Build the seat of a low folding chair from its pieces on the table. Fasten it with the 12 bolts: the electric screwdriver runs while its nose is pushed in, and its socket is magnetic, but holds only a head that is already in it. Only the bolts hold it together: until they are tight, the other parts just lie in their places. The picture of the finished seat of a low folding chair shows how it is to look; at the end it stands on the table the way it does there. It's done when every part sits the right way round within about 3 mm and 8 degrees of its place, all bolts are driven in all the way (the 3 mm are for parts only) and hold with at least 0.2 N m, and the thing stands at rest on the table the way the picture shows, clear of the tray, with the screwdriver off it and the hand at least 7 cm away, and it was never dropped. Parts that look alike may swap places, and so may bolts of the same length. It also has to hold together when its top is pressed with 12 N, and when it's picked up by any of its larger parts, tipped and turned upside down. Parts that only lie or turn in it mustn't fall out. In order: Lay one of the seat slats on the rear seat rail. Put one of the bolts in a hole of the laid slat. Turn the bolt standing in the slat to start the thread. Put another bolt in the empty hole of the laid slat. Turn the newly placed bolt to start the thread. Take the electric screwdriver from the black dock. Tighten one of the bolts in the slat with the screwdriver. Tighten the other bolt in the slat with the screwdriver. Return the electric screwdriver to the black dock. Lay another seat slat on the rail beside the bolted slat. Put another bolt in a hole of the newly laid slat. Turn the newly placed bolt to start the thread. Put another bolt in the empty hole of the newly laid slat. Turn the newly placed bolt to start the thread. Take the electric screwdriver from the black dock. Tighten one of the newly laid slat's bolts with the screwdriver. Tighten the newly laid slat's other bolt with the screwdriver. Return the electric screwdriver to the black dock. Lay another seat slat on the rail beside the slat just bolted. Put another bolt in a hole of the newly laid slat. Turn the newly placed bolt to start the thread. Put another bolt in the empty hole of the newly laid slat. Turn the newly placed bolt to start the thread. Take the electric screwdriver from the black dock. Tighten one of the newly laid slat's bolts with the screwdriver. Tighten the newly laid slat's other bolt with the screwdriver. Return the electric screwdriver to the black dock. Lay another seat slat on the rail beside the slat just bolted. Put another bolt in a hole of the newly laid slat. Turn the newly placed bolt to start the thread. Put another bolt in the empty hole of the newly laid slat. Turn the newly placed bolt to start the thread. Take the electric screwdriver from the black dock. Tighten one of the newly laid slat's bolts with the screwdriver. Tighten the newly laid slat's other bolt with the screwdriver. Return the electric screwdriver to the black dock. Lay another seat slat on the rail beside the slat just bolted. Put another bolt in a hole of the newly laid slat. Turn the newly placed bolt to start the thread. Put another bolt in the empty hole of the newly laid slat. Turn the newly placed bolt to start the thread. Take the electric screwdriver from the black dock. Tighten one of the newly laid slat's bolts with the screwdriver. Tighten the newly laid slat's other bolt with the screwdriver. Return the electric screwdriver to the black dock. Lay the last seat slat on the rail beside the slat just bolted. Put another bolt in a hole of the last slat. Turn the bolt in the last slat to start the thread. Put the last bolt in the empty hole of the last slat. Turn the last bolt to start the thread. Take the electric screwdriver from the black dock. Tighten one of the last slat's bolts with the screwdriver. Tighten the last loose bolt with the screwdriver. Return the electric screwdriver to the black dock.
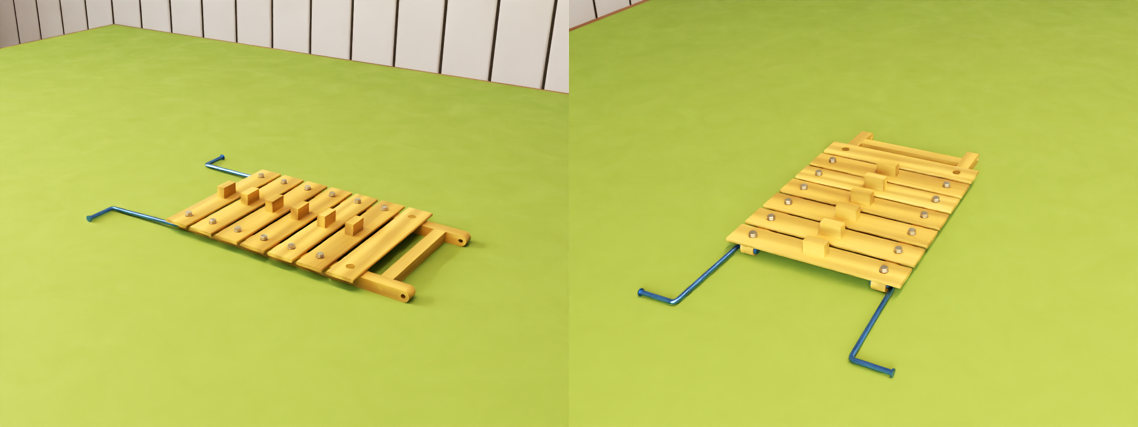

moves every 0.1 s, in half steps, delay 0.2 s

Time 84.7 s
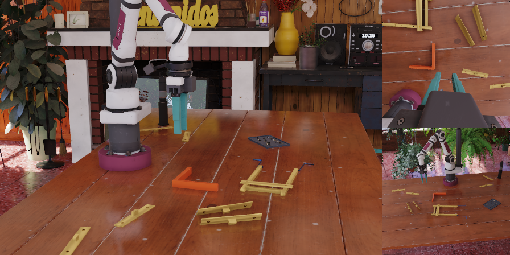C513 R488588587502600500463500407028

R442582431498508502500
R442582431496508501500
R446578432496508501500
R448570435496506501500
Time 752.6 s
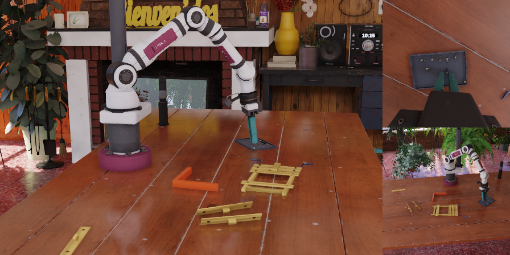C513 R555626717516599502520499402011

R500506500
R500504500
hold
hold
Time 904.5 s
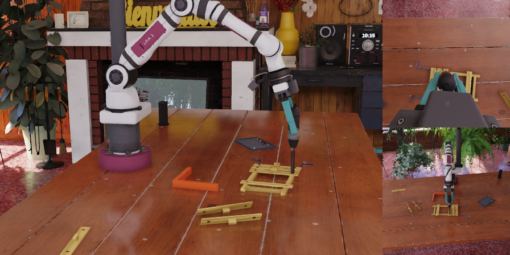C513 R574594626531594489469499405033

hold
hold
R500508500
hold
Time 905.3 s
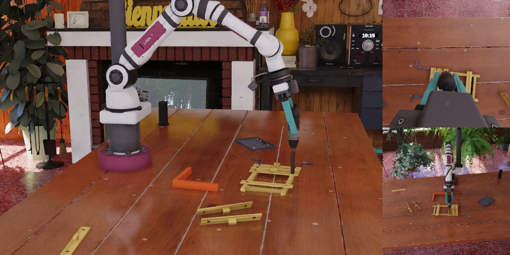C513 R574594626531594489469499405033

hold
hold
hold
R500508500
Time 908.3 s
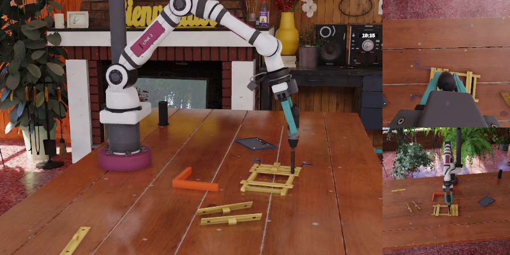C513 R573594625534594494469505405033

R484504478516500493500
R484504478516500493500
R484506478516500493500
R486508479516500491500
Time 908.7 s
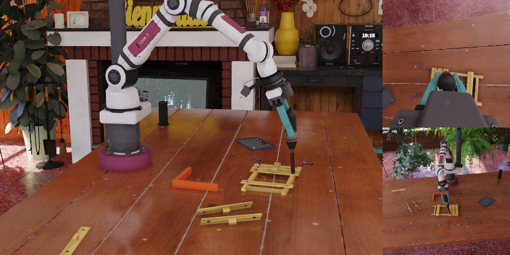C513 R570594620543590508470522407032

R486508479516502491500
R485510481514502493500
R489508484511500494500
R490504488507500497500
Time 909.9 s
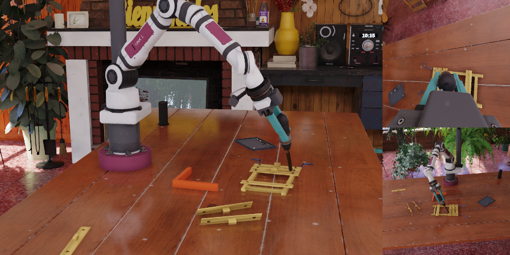C513 R565593612552582523473541413033

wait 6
R498498500
hold
hold
hold
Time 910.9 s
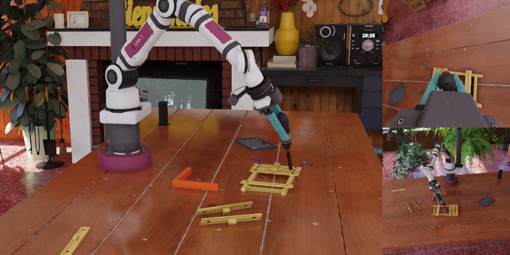C513 R565593612552582523473541413033

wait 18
R502498502
R502496511500498500500
R504494523500496500500
R508492540500494502500
R511492557500490502500
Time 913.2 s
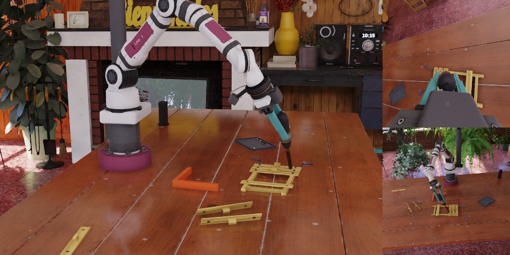C513 R565592615552582523474541413033

R514488574498488502500
R514486584498486502500
R511488588500484502500
R507488587500482502500
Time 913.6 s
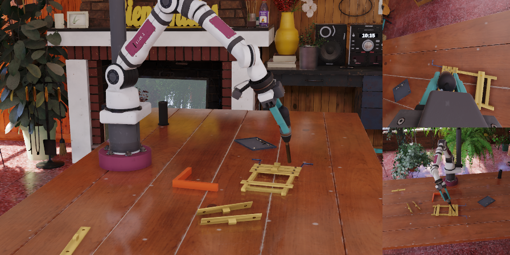C513 R568590629548584526481539410033

R507488587498482502500
R507488587497482504500
R505490587497482504500
R501490586498482502500
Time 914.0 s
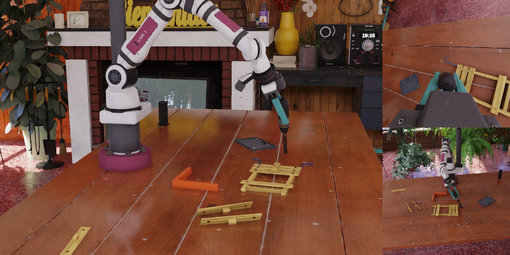C513 R570588648543585530492536407033

R499488586498482502500
R495488587498480502500
R493488588496480501500
R491490588496480501500
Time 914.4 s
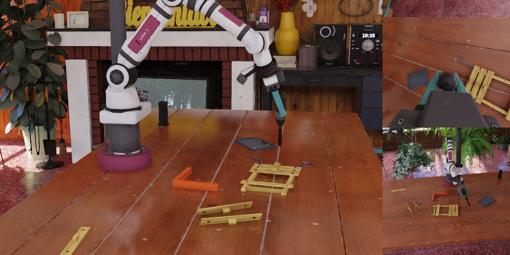C513 R570586666537587532504534406033

R489488586498480502500
R486486583498480502500
R481486584496480501500
R479488586496480499500
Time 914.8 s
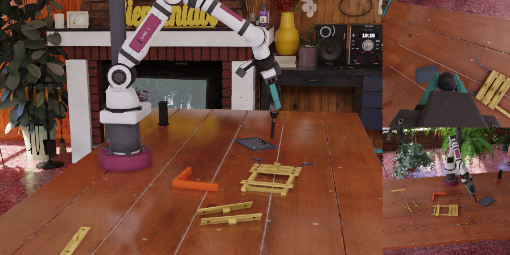C513 R568584685531589534517530406033

R477492583496478499500
R475492583496478501500
R475490583496478501500
R474490582496480499500
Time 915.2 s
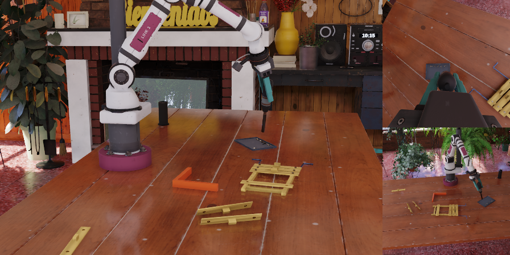C513 R563582703526590535532526409033

R467492583496480499500
R461492582496478499500
R460490580496478499500
R460488578498480500500
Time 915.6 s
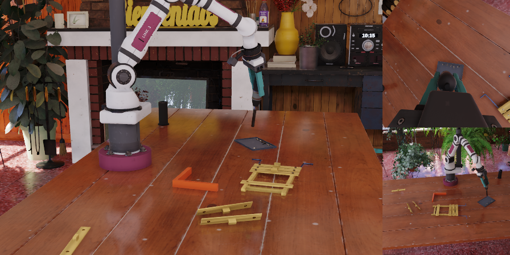C513 R556581721521592534545522414033

R459490575498480498500
R457490575496478497500
R456490577496478499500
R455488575496480499500
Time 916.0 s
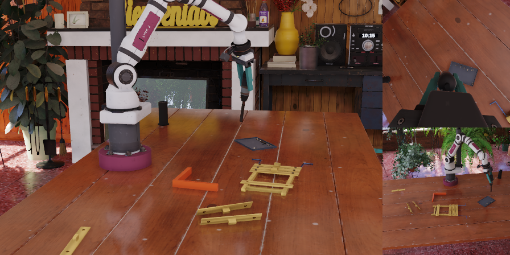C513 R547579737517592534558518421033

R453488572496480497500
R451486572496478497500
R450488570498478498500
R446488569498480498500
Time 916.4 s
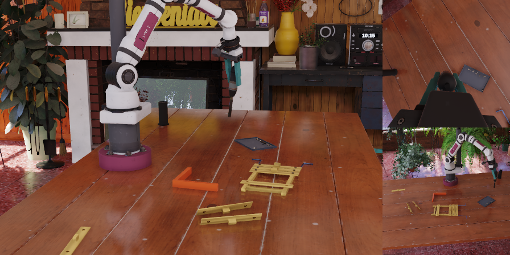C513 R538577753514594533570514430033

R442488566498480498500
R440488566497480495500
R440488566499480496500
R442488564498480498500
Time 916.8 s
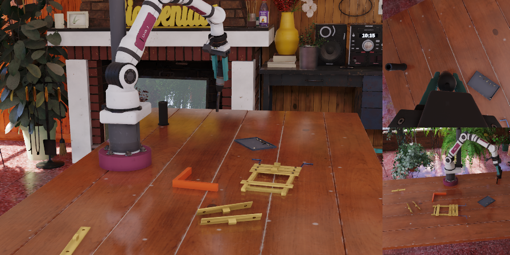C513 R526574767511594532580510441033

R441490562498480498500
R437492559499482496500
R436490557499482496500
R435484559498482498500
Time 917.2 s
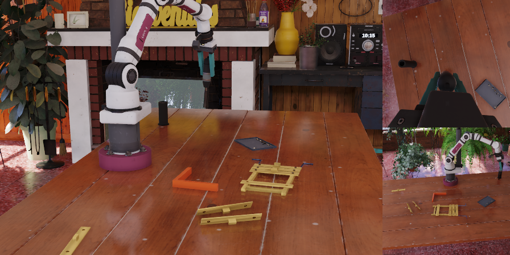C513 R513573780510594531588507453033

R436484557500482498500
R436486557501482496500
R435488552501484496500
R431486550501484496500
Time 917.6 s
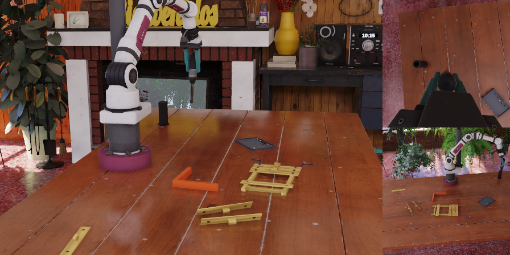C513 R499570793508595531594503465033

R426484546500484498500
R424484544500486498500
R428488543500488498500
R435494538500488498500
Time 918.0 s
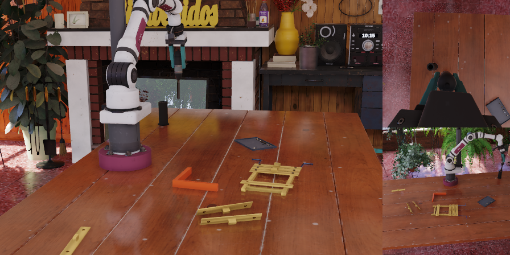C513 R485567802507595531597501474033

R447500530500490498500
R463508523
R477518512502496500500
R487528504
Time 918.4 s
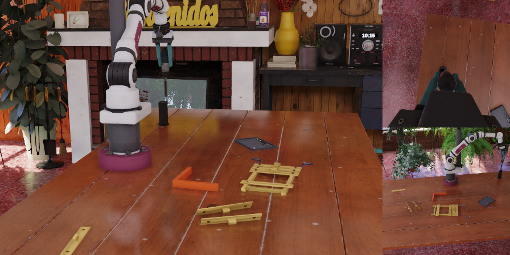C513 R473567809507595531598499482033

R496538499
R500544500
R500548500
R498552498
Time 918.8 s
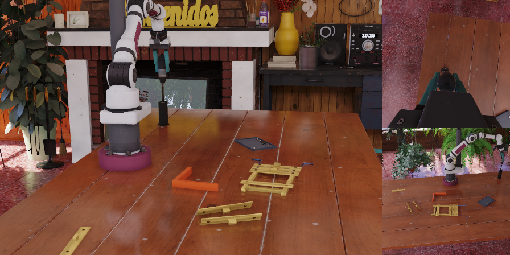C513 R471575810506594533599499483033

R498556498
R498556498
R498548500
R500536500
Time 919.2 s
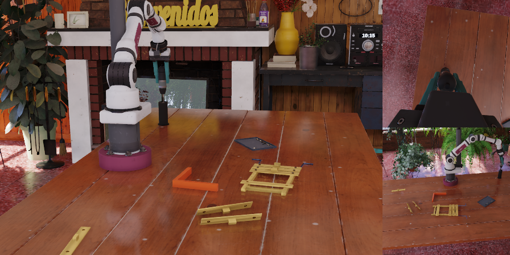C513 R470587810506594532599499483033

R500526498
R500518498
R498512498
R498506500
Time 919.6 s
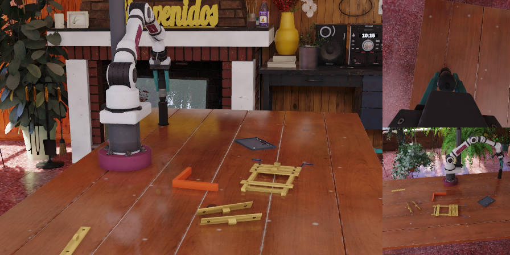C513 R470594810506594532599499483033

R498504498498500500500
R500504498
hold
hold
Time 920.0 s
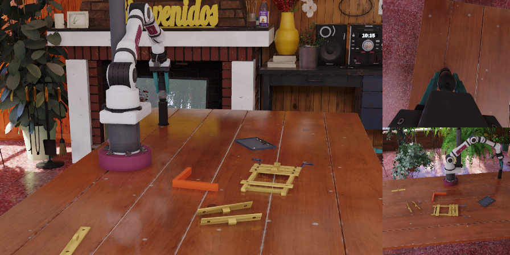C513 R470595810507594533599499483033

hold
hold
hold
R498502498498500500522
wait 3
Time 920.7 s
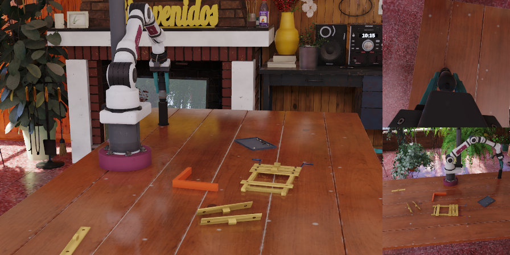C513 R470595810507594533599499483041

hold
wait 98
R500498500
R500490500
R500476500
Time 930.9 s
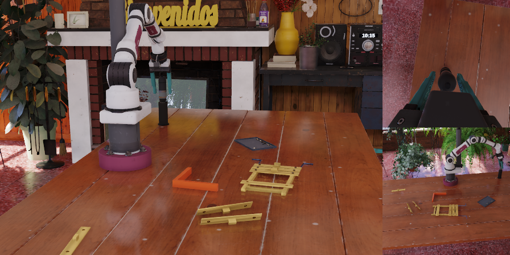C513 R470595810507594532599499483055

R500458498
R500442498
R502424500
R506416499
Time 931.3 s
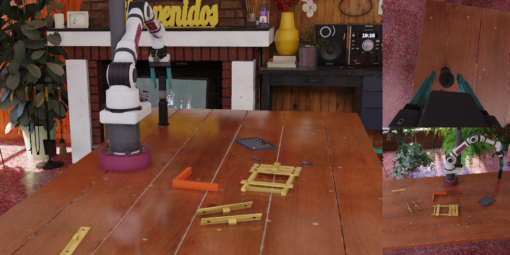C513 R470587810507594532599499483055

R516422493500502500500
R529438487500504502500
R551458479500506502500
R571478469498510500500
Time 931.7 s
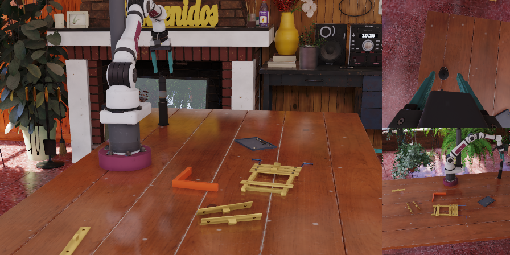C513 R473571809507594532598499482055

R584498457498512500500
R594510449500514500500
R599516444500516500500
R599516442500516500500
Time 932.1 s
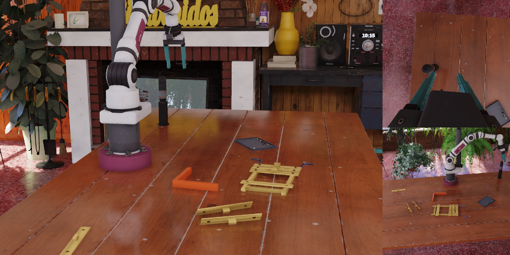C513 R491569800509594532596500474055

R594518437498516500500
R588518434498518500463
R585516429498520500500
R586514425498520500500
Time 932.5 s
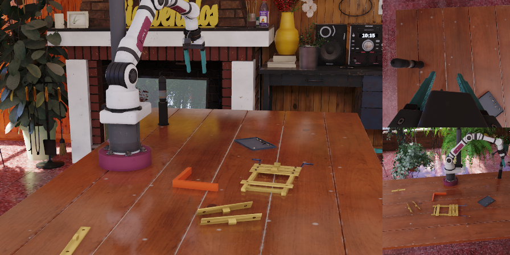C513 R510572787511594531593501462051

R583514421498522500500
R577512419498522500500
R574512415498522500500
R571514410498524500500
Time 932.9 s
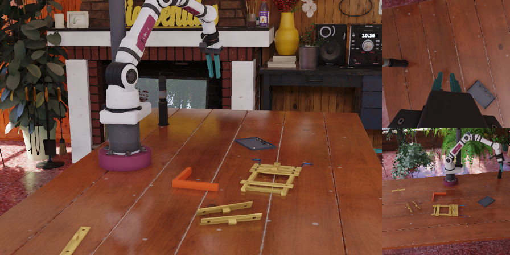C513 R528575770515595529586502449018

R567516407500526500500
R563516407498526500500
R557514405498526502500
R552512402498528502500
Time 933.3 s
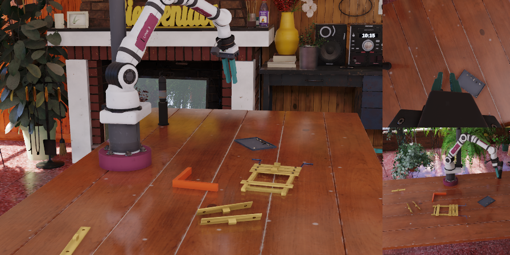C513 R542578751519595526575503434018

R548514401498528500500
R546516403498528500500
R542518400498530502500
R541518396498530502500
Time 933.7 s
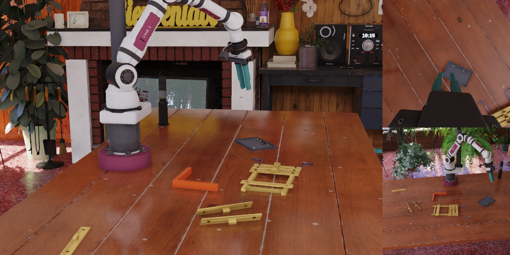C513 R552581730523595522561503421018

R535518395498532502500
R531516394498532500500
R526516391498532500500
R520516388498534502500
